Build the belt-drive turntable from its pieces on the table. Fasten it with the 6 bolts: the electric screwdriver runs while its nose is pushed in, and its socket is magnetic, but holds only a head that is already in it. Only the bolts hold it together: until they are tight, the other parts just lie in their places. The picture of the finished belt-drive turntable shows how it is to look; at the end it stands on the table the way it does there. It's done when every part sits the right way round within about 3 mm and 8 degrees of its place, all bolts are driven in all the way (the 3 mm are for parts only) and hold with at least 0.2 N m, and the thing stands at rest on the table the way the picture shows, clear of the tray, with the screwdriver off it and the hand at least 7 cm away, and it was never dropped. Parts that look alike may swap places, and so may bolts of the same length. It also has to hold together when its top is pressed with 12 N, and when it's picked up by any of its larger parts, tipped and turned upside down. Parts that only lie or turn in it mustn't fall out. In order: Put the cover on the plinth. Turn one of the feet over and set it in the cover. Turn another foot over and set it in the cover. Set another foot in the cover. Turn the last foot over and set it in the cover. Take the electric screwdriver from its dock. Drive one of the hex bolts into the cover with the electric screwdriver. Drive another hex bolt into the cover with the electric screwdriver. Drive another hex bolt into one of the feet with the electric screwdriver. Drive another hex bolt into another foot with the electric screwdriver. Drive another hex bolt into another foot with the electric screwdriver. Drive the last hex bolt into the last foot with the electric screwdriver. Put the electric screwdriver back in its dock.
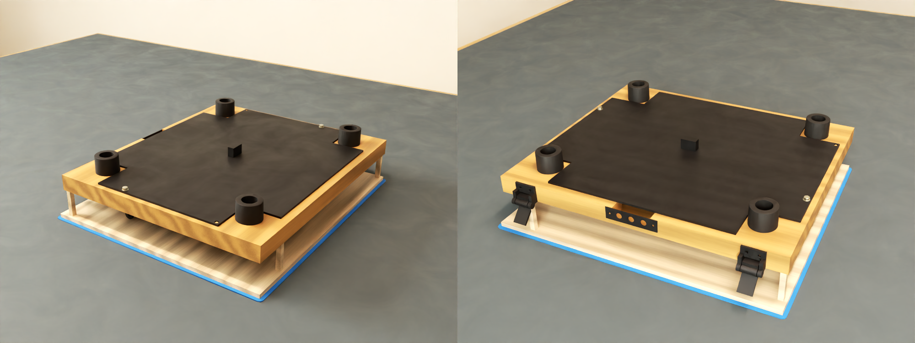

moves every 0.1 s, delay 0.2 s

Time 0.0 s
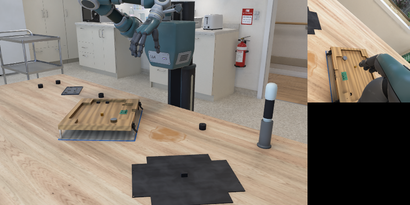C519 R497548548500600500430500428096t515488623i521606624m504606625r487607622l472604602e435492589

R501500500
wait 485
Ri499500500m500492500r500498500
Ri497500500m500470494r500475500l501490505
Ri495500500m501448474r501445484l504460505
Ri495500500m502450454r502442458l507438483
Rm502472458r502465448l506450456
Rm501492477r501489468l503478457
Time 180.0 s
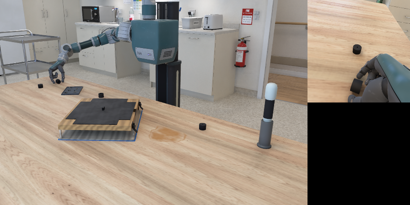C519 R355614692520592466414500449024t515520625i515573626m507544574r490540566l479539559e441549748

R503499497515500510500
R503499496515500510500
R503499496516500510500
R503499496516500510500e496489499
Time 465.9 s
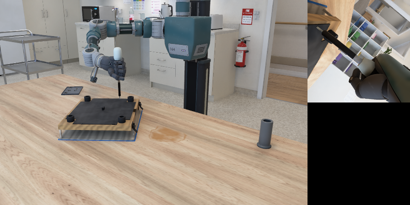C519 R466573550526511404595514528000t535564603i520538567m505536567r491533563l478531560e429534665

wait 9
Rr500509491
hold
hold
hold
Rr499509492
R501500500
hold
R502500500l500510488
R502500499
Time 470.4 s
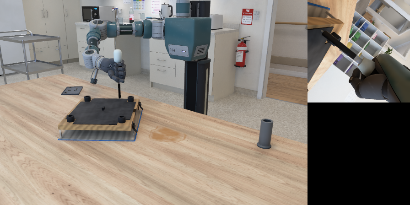C519 R466575549526512404595514528000t535564603i520538567m506536567r491533563l478531560e429535664

hold
Ri501508490
R501503500
Rm499508494r500510493
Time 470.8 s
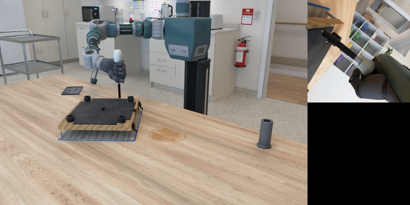C519 R466575549526512404595514528000t535564603i520538567m506536567r491533563l478531560e429535664

R501503500
hold
R501503500r499509492
hold
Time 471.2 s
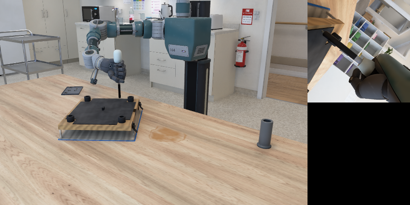C519 R466575549526512404595514528000t535564603i520538567m505536568r491533563l478531560e429535664

Rm500508493
R501503501
R502504501
hold
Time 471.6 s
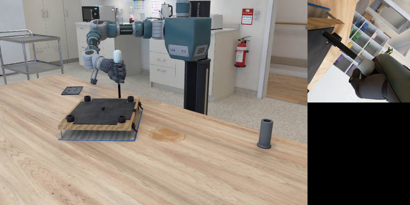C519 R466575549526512404595514528000t535564603i520538567m505536567r491533563l478531560e429535664

hold
hold
R501503500
Rr498509492
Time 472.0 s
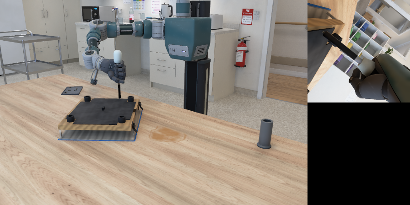C519 R466576549526512404595514528000t535564603i520538567m505536567r491533563l478531560e429535664

R501504500
hold
Rm500508493
R502504500r499509492l500510487
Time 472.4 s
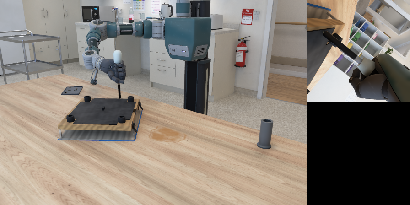C519 R466576549526512404595514528000t535564603i520538567m505536567r490533563l478531560e429535664

hold
hold
hold
hold
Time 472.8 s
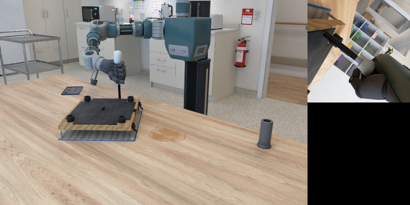C519 R466576549526513404595514528000t535564603i520538567m505536567r490533563l478531560e429535663

hold
hold
hold
hold
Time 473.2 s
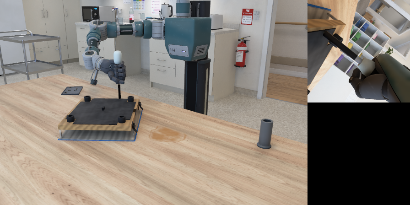C519 R466576549526513404595514528000t535564603i520538567m505536567r490533563l478531560e429535663

hold
Rr500509492
hold
hold
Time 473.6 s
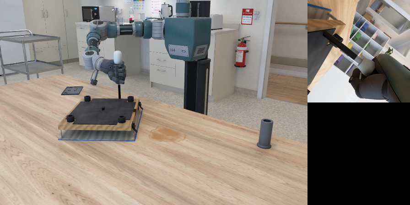C519 R466576549526513404595514528000t535564603i520538567m505536567r491533563l478531560e429535663

hold
Rr499509492
Rl500510488
hold
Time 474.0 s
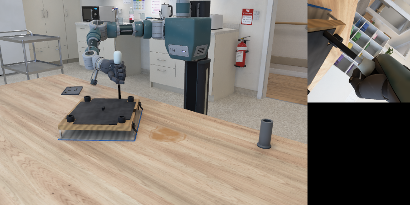C519 R466576549526513404595514528000t535564603i520538567m505536567r491533563l478531560e429535663

R501503500i501508489
hold
hold
R501504500
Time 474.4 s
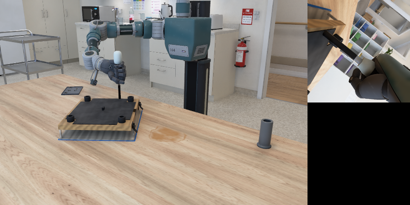C519 R466576549526512404595514528000t535564603i520538567m505536567r491533563l478532560e429535663

R501505500
R501505500l499510487
Rr498509492
R502505500
